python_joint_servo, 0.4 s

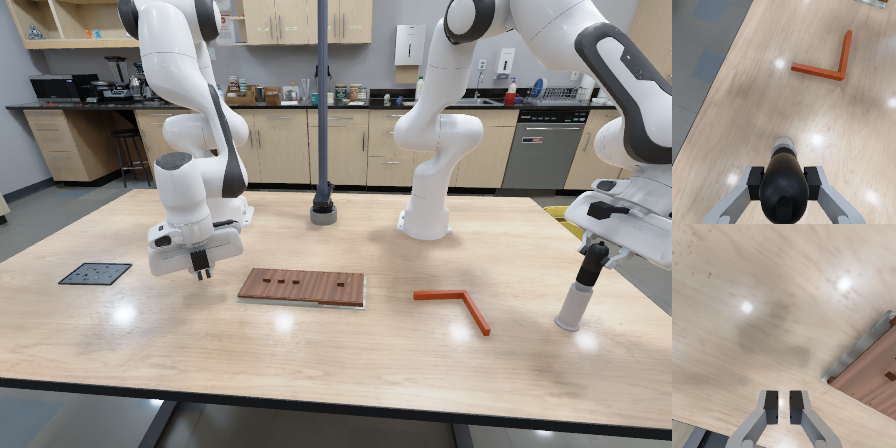R joints 14 11 3 152 -1 17 -14, 464 -232 79, 0 1 -100, -54 84 1, 9. L joints 4 14 -45 130 45 63 -140, 482 611 182, 19 -50 -85, -94 -35 0, 33. Camera 1050 144 532, -88 -8 -46, -9 100 -1
right.servo_j([0.243, 0.194, 0.057, 2.645, -0.015, 0.302, -0.252])
right.gripper.move(0.009)
left.servo_j([0.072, 0.236, -0.784, 2.262, 0.792, 1.097, -2.440])
left.gripper.move(0.033)

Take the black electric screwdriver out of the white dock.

right.servo_j([0.127, 0.168, -0.048, 2.679, 0.036, 0.294, -0.221])
right.gripper.move(0.010)
left.servo_j([0.072, 0.238, -0.783, 2.262, 0.793, 1.097, -2.441])
left.gripper.move(0.001)
